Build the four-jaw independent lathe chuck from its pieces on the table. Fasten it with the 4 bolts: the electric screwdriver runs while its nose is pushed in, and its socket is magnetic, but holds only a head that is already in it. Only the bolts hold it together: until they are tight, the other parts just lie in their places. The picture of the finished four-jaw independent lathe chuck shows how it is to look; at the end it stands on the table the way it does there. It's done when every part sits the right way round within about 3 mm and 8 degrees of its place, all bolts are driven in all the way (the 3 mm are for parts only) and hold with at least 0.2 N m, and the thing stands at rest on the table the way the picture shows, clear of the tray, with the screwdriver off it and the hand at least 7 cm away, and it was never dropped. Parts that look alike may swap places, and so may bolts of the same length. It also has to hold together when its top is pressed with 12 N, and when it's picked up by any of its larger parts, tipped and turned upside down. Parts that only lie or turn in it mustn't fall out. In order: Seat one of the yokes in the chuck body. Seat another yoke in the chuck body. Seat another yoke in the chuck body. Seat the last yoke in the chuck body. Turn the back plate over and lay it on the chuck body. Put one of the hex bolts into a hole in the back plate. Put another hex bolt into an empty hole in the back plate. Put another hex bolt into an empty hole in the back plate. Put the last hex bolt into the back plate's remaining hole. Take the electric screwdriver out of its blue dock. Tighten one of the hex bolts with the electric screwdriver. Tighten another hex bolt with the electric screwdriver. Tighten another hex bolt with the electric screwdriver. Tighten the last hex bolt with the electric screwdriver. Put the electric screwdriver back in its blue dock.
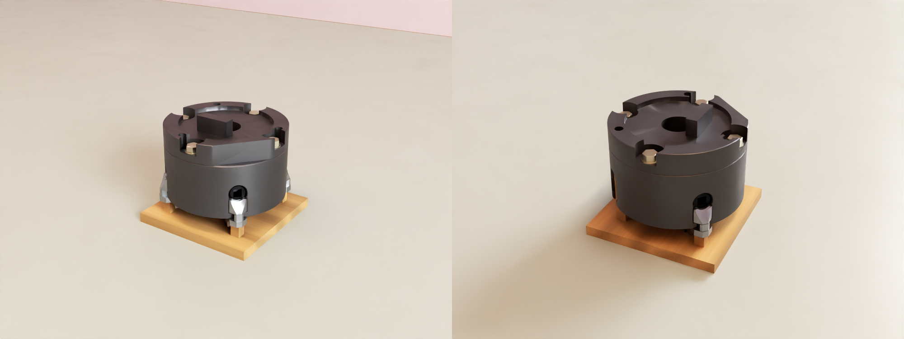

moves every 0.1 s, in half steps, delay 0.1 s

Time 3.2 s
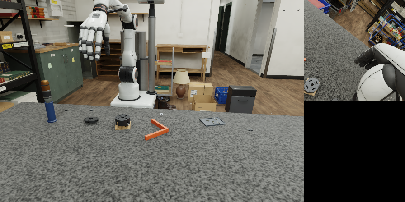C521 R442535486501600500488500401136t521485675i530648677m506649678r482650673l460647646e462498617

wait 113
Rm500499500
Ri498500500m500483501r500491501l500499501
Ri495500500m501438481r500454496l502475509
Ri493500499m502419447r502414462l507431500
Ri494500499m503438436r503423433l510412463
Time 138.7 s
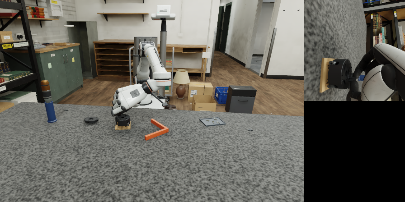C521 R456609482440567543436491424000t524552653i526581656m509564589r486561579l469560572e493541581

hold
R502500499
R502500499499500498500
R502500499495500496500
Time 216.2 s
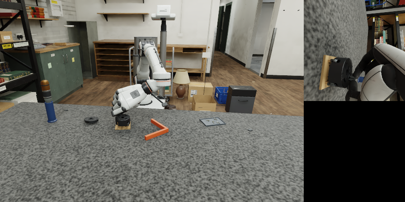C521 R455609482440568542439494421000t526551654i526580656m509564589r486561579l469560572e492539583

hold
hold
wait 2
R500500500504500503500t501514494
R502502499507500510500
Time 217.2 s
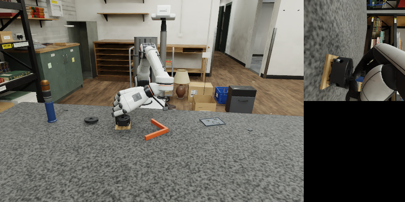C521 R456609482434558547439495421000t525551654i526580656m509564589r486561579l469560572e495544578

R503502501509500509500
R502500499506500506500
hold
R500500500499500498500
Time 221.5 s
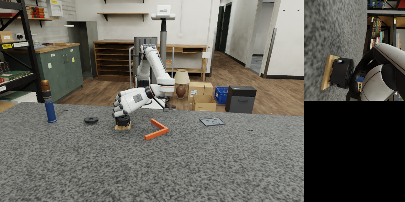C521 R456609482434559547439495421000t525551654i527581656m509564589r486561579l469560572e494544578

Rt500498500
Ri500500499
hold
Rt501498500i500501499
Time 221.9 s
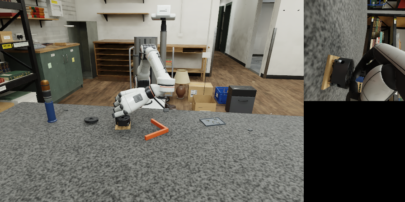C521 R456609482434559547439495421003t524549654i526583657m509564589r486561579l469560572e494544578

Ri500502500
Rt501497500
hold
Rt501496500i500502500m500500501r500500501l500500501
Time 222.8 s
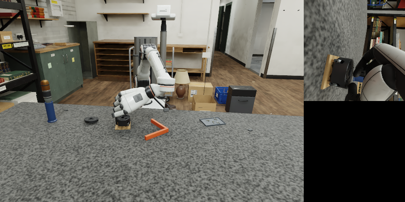C521 R456609482434559547439495421009t525544654i526586656m509564590r486561580l469560573e494543578

R496482502492500493500m500498509r500497508l500498506
R497478504489500488500m500498511r500497509l500498506
R500480504484502483500i500501500m500500509r500499508l500499506
R497478504479502477500m500500503r500499505l501498505
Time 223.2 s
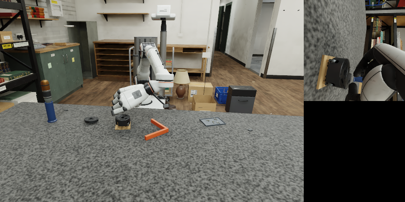C521 R456606482437564544439495421008t525545654i525587656m509562598r486558588l469557578e493541581

R497480504477502474500m500500503r500499504l501498504
R497482504474502473500m500500503
R497484504474502473500t500499500r500500501l500500501
R497486504478502476500l500500501
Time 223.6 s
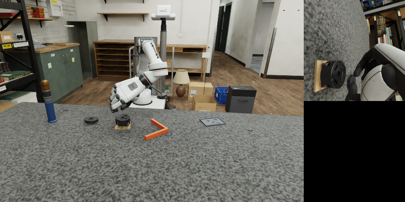C521 R457603482453582532436493423008t525545654i525588656m509562604r486557594l470555584e488533592

R497488504482502480500
R498492505486502487500
R497494504491502491500
hold
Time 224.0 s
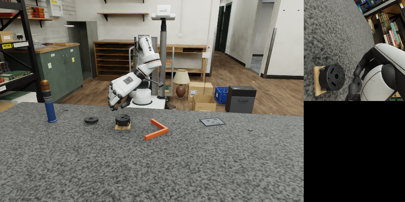C521 R457602482465591522434493425009t524545654i525588656m509562605r486557594l470555585e486530598

hold
hold
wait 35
R496498505i500501500
R485496510500498496500
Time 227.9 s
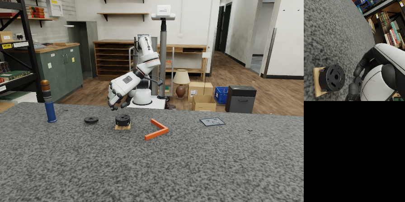C521 R457602482466591522434493425009t524545654i525588656m509562605r486557594l470555585e486529598

R467494520502498490500t500499500i499502500
R448492530501498486500
R434494542501498481500t500498500
R423492550499496478500
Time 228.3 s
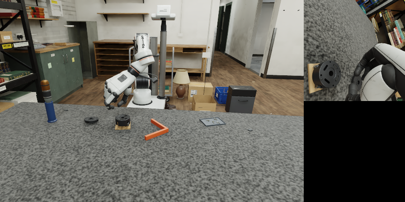C521 R449601486472593523435499424011t524544654i525590656m509562605r486557594l470555585e481526604

R415496557498496476500
R410500561497496477500
R410502561496496480500
R412500560492498481500
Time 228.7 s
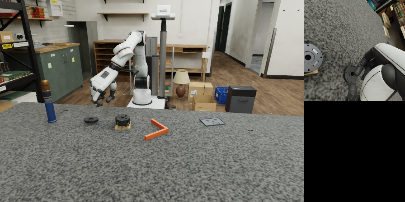C521 R431602498489597522438510422012t524543654i525590656m509562605r486557594l470555585e476523615

R410500561491500482500
R409504562492500484500
R411508563490500485500
R415510566488502486500
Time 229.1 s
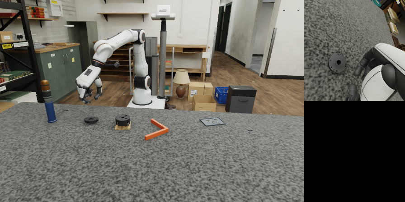C521 R413603510502599516441514420012t524543654i525590656m509562605r486557594l470555585e473522623

R417510569487504489500
R420510567485504490500
R420512567485504490500
R422516566486506491500
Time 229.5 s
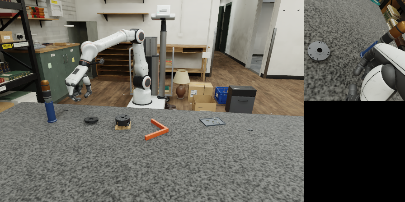C521 R395605524512599505441511420012t524543654i525590656m509562605r486557594l470555585e471521627

R425518567485508492500
R427520571483508493500
R432518568484508495500
R442518561485508497500
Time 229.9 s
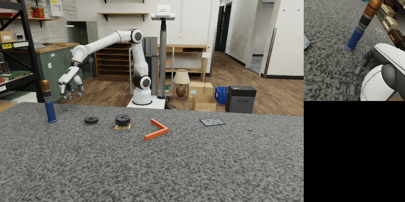C521 R378609537518598492438506422012t524543654i525590656m509562605r486557594l470555585e467522628

R453516548487506498500
R465512532490504498500
R478506518
hold
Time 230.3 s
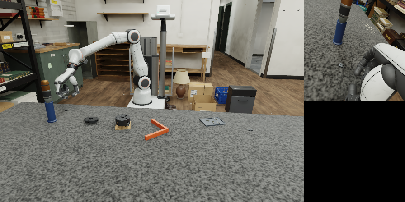C521 R369612545520596483435500424012t524543654i525590656m509562605r486557594l470555585e464522629

hold
hold
hold
hold
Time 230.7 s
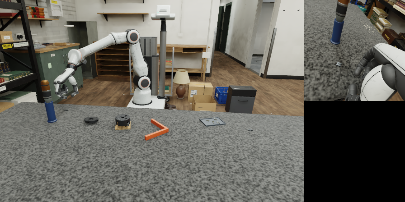C521 R368612546520597483435500424012t524543654i525590656m509562605r486557594l470555585e464522628

hold
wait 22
R501500493501500502500
R500500482503500505500
R500502470506498511500
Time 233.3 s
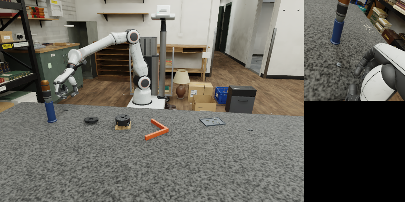C521 R368613544518597484435500424012t524543654i525590656m509562605r486557594l470555585e464523628

R500506462508496514500
R499510451511496517500
R496512446512496518500t500501500i500499500
R496512450509496518500
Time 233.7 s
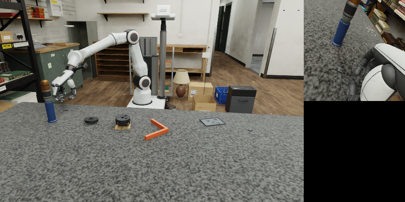C521 R367615535508599492437499422012t524543654i525590656m509562605r486557594l470555585e462523624

R496512459508496516500
R500508470505498513500
R500504479502498508500
R501500493
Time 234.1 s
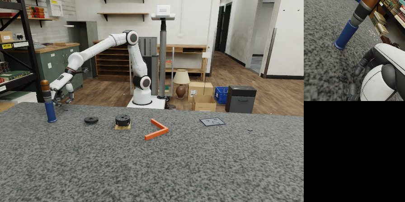C521 R366617528499600497439497421011t524544654i525590657m509562605r486557594l470555585e461524621

R502498499
hold
hold
hold
hold
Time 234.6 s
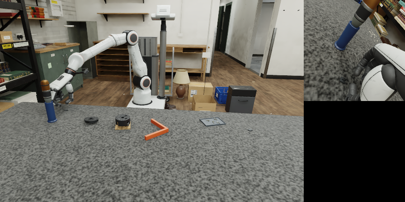C521 R366617528499600497439497421011t524544654i525590657m509562605r486557594l470555585e461524621

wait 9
R504500498
R507502496
R507504496
R507504496
R507506496
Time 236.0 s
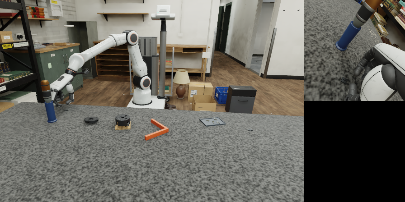C521 R367618527499600497439497421011t524544654i525590657m509562605r486557594l470555585e461524621

R507506496
R507506496
R507504496
R509504495501500502500
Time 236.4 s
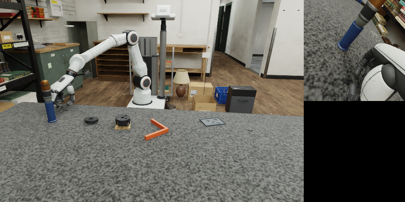C521 R368620526499600497439497421011t524544654i525590657m509562605r486557594l470555585e461524620

R509504495
R507504496
R505506497
R504508500
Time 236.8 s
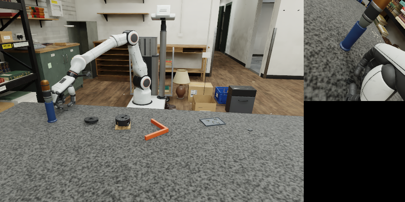C521 R370621525498600497439497421011t524544654i525590657m509562605r486557594l470555585e462524620

R501510502
R501508502
R500508500
R500504500
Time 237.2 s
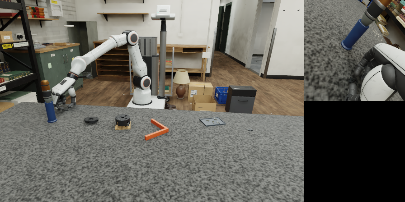C521 R370623525498600497439497421011t524544654i525590657m509562605r486557594l470555585e461524620

R500504500
R500504500
R503504501
R503504501
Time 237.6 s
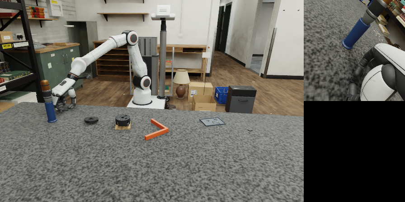C521 R370624524498600497439497421011t524544654i525589656m509562605r486557594l470555585e461524619

R501504502
R501498502
Rt500500501
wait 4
Rt500501500i500498500
Rt500505500i501495500
hold
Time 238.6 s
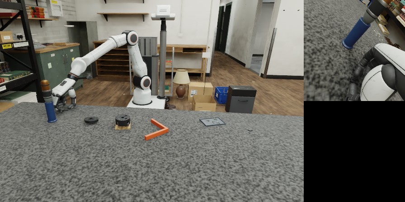C521 R370624525498600497439497421010t525544655i525589657m509562605r486557594l470555585e461524619

R501500502499502498500i501495500
Rt500502500i500495500
R500500500500500500500t500502500i500495500
Rt500503500i500495500
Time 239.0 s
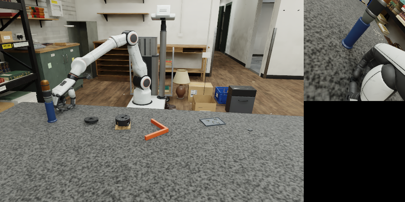C521 R370624525499600497438497421002t525549655i526582657m509562605r486557594l470555585e461524619

Rt500504500i501495500
Rt500499500i500499500
Rt500501499i500498499r500500499l500500499
Rt500503498i500497498m500500496r500500496l500500496
